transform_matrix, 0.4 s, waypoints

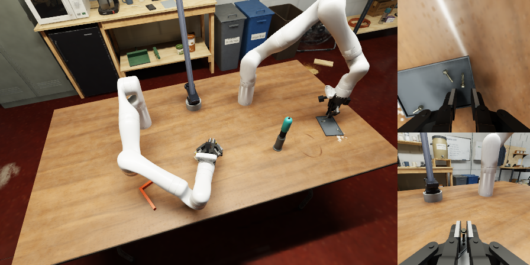R 395 -2 99, -89 44 -13, 44 90 1, 8. L 358 714 49, 0 0 -100, -90 44 0, 22. Camera 1001 -186 923, -64 13 -76, 26 96 -5
right matrix: -0.120 0.442 -0.889 0.395 0.046 0.897 0.440 -0.002 0.992 0.012 -0.128 0.099; gripper: 0.008
left matrix: -0.444 -0.896 0.000 0.358 -0.896 0.444 0.004 0.714 -0.003 0.002 -1.000 0.049; gripper: 0.022

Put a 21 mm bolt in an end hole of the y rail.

right matrix: -0.120 0.442 -0.889 0.395 0.045 0.897 0.440 -0.001 0.992 0.013 -0.128 0.096; gripper: 0.000
left matrix: -0.440 -0.898 0.003 0.358 -0.898 0.440 0.003 0.714 -0.004 -0.001 -1.000 0.049
